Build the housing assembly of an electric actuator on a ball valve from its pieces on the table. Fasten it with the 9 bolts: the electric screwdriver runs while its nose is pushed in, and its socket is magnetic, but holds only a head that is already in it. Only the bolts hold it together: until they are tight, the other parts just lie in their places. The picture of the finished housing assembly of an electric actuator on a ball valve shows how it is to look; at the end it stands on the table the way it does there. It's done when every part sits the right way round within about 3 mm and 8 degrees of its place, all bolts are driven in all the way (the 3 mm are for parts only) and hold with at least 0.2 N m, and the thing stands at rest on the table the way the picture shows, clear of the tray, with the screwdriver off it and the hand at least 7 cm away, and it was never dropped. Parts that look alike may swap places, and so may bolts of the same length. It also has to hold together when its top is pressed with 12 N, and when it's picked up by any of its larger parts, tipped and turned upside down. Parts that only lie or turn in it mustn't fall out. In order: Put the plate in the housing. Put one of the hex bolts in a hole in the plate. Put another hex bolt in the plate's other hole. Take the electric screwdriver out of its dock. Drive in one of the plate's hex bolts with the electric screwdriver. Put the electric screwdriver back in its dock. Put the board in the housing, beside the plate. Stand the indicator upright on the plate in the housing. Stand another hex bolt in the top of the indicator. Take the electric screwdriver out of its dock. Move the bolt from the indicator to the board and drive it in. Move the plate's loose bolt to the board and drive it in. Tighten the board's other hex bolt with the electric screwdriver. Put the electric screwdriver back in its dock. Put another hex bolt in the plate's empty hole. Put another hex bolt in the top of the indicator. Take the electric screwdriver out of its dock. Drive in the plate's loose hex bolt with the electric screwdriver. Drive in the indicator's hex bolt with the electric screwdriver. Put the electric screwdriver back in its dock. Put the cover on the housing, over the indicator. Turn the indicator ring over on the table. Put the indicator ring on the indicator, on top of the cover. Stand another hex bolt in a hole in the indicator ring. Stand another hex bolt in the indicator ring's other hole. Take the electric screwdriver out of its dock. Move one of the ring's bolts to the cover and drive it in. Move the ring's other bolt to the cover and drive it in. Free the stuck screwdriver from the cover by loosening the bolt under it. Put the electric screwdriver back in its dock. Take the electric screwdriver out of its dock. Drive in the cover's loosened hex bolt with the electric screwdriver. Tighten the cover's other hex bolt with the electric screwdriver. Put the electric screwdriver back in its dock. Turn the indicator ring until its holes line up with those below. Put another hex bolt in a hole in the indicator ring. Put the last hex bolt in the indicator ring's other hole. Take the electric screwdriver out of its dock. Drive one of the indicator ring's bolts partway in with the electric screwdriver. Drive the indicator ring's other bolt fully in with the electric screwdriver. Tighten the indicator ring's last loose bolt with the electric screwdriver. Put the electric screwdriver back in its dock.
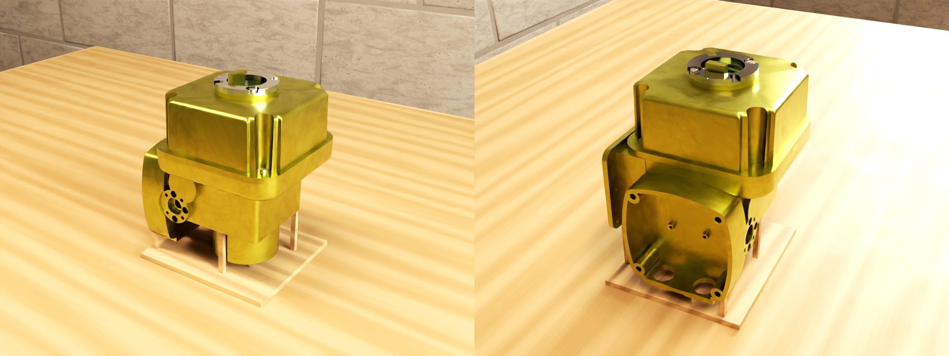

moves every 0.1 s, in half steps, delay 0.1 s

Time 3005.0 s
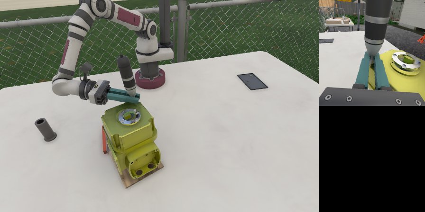C541 R481589363598515485484503401010

hold
hold
hold
hold
hold
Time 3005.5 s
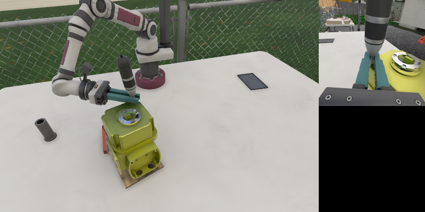C541 R481589363598515485484503401010

hold
R497500499498502501514
R496500500498500501513
R494500501498500501500
R494500501498512501500
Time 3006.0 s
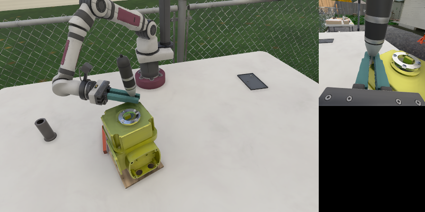C541 R481589363598515484484502401018

R497500499501526502500
R498500496503532501500
R500500496502534499500
R500500496500534500500
R498498496500534500500
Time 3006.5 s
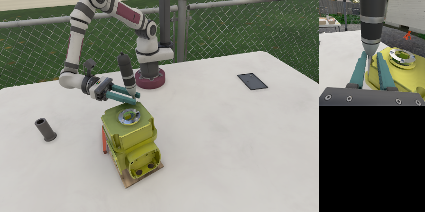C541 R480589362591515461460503408023

R495498496502534499500
R497500495502534499500
R498500496502534499500
R498500496502534499500
R496500497502534499500
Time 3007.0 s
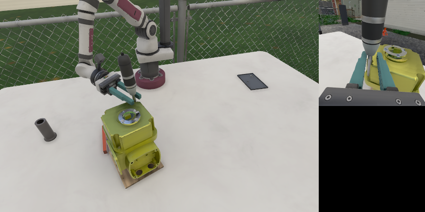C541 R479589361574515434433504426023

R496500497500534500500
R496498497500534500500
R496498497500534500500
R496500497500534500500
R496500497500534500500
